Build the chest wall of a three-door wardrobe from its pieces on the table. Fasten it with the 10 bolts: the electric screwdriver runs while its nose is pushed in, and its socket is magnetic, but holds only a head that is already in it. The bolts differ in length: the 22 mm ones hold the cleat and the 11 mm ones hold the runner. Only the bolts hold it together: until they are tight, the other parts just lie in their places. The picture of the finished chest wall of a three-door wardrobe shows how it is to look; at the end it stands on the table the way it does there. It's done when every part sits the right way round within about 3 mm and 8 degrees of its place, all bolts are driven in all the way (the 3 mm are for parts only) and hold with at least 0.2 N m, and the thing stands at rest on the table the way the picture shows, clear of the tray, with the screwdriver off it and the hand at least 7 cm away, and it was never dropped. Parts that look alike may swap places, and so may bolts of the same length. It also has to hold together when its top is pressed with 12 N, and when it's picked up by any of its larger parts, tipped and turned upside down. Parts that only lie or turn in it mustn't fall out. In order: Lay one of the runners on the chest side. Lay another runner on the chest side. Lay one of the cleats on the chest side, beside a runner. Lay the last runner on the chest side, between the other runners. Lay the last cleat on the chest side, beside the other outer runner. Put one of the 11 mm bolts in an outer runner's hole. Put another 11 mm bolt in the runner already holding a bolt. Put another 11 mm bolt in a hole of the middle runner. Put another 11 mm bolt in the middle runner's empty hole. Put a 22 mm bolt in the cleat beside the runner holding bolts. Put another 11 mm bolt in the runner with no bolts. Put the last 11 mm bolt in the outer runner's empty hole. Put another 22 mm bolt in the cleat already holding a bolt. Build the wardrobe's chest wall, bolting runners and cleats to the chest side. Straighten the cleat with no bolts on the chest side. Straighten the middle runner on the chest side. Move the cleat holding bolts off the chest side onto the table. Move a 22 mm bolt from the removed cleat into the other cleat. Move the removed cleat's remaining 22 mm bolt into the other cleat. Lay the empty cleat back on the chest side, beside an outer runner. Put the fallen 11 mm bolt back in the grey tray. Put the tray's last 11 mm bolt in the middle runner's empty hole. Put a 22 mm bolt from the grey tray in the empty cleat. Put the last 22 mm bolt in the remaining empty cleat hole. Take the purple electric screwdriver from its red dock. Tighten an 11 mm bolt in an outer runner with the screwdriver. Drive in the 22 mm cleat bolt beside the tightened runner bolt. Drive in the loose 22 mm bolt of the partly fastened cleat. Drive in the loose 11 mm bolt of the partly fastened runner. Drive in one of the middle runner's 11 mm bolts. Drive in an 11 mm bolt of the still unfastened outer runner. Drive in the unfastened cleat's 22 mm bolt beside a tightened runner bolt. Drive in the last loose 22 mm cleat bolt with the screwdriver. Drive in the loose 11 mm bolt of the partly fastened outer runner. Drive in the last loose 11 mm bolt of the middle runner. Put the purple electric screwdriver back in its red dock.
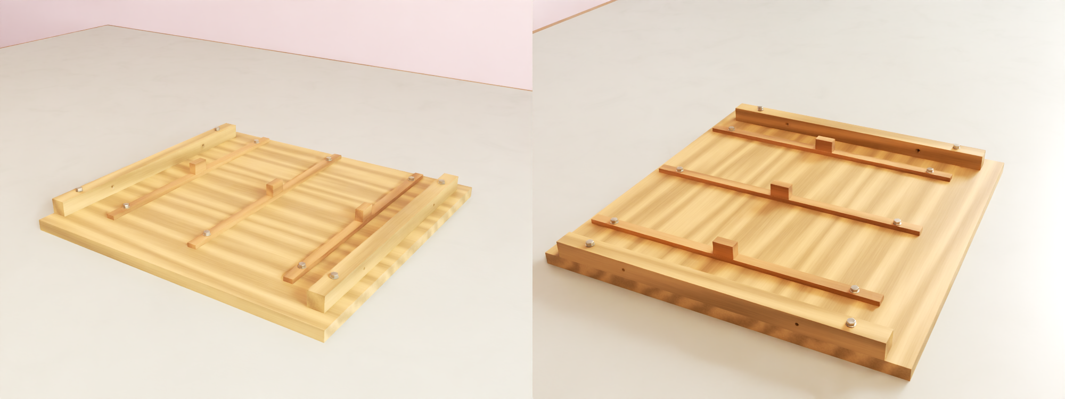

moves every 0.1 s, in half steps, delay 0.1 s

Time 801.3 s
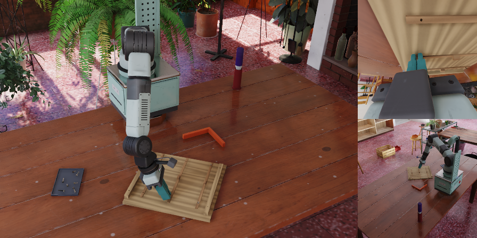C532 R493760533541591497508500600006e469640582

R500504500
R500504500
hold
hold
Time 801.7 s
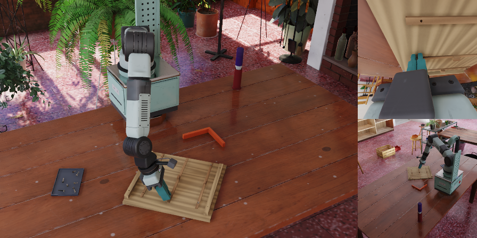C532 R493761533542591497508500600006e469641582

hold
hold
hold
hold
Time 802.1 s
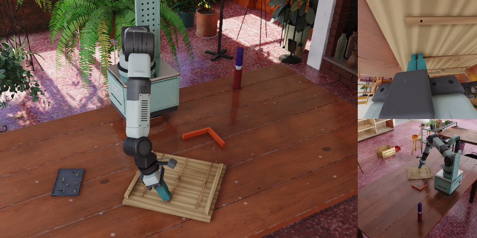C532 R493761533542591497508500600006e469641582

hold
hold
hold
hold
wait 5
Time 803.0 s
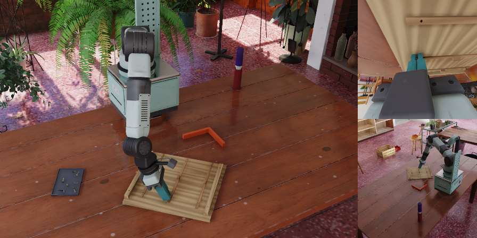C532 R493761533542591497508500600006e469641582

hold
hold
hold
hold
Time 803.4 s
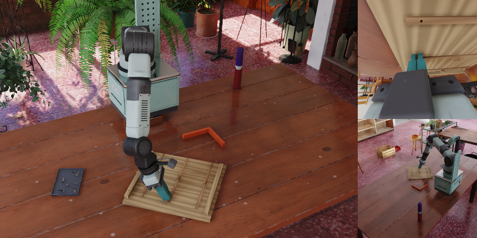C532 R493761533542591497508500600006e469641582

hold
hold
hold
hold
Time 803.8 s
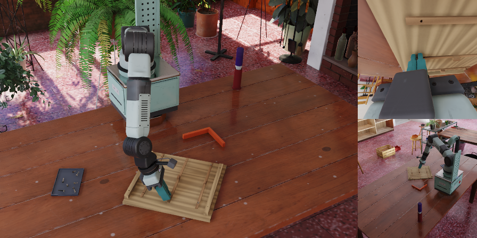C532 R493761533542591497508500600006e469641582

hold
hold
hold
hold
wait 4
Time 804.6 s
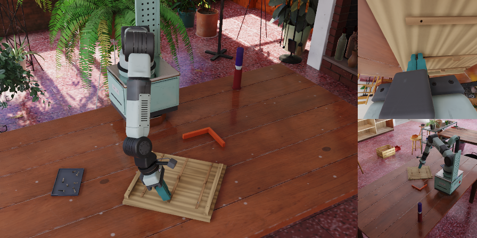C532 R493761533542591497508500600006e469641582

hold
hold
hold
hold
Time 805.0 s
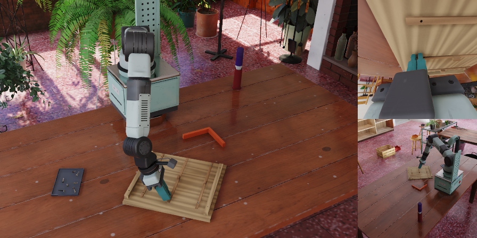C532 R493761533542591497508500600006e469641582

hold
hold
hold
hold
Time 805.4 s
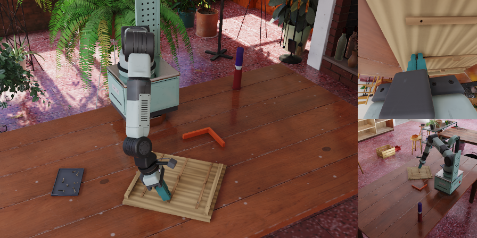C532 R493761533542591497508500600006e469641582

hold
hold
R500502500500500500514
R500502500500500500508
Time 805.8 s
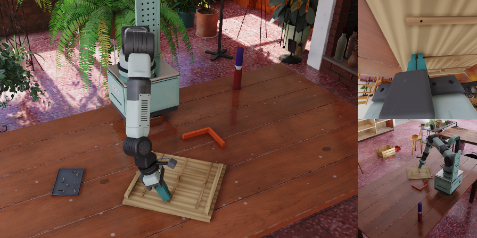C532 R493761533542591497508500600006e469641582

hold
hold
R500502500
hold
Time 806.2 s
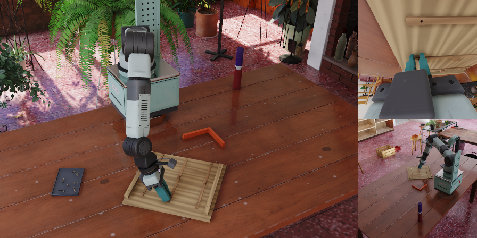C532 R493761533542591497508500600014e469641582

R500496500
R498484500
R486468503500504504500
R464452507501512510500
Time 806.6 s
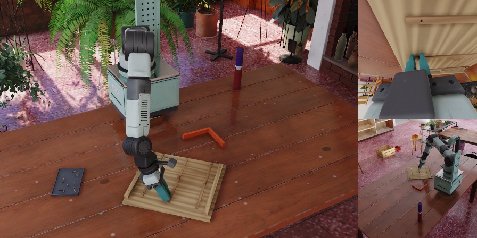C532 R493760533542591497508500600014e469640582

R441452510501520518500
R421462516504526522500
R411474520506528526500
R407482521508530526500
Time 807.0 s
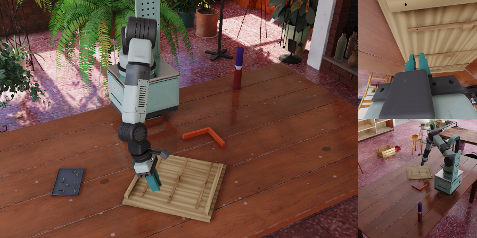C532 R482751535531595493521501598014e470629587

R413488520510528523503
R409490518512528525500
R411494520512530525500
R411498520512530523496
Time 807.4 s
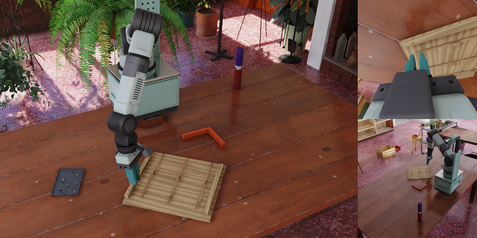C532 R463748539512599495541500591017e475626590

R411502520514528523500
R409502518516528523500
R411504516516528521500
R407508519517530521500
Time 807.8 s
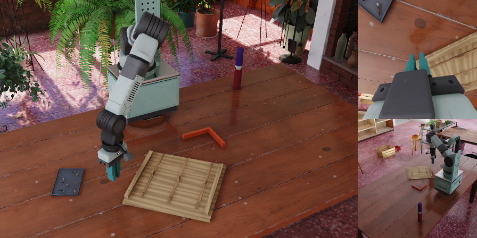C532 R444747544495600503559500580013e479630588

R407512521519530519500
R409512520519530519500
R407514521519530519500
R411516518521528517500
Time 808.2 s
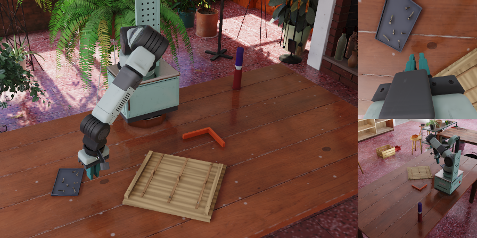C532 R424749548484597519576500565013e477641583

R413516516521526515500
R421516514519526513500
R437514510515520509500
R459510509510514505500
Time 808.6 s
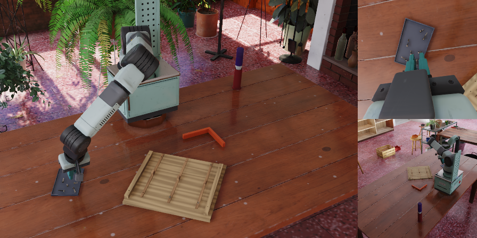C532 R407752551479591537587500549013e468655578

R476504506506508504500
hold
hold
hold
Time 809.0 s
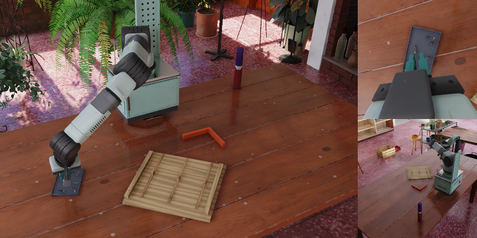C532 R401753552479588543590500543013e462661577

hold
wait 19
R500502498502500502500
R500504498506500504500
R502508498512498505500
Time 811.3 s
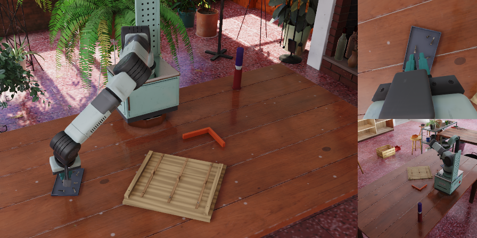C532 R401754552479588543590501543013e463661577

R502510498519498509500
R504516496525500512500
R502518496529500514500
R502518496531498514500
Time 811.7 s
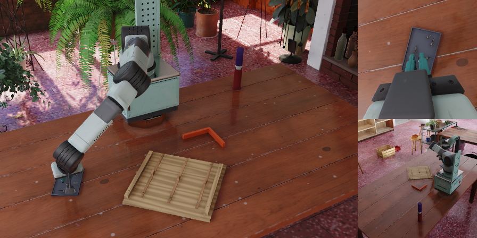C532 R401756551474580553590501544013e461670576

R500516498527498512500
R498516502519500509500
R499516508511500507500
R498514506506500504500
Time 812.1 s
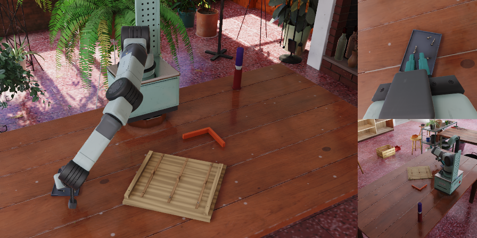C532 R401759551467566567590500544013e454686578

R500512502
hold
hold
R500500500500500500487
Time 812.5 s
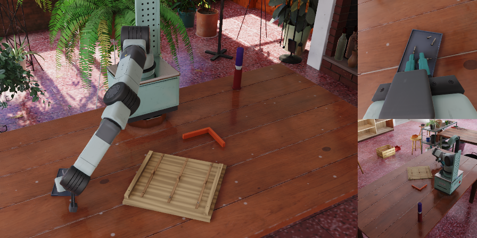C532 R401762552466564569590501544013e452690578

hold
hold
hold
hold
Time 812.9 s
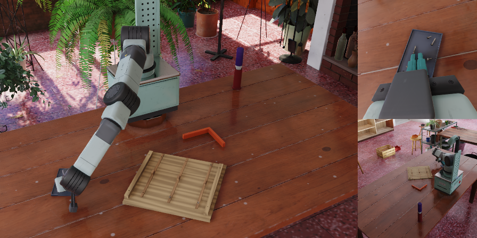C532 R401762552466564569590501544006e452690578

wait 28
R500498500
R500488500
R504476500498498498500
R520464505492494497500
R541458511485488493500
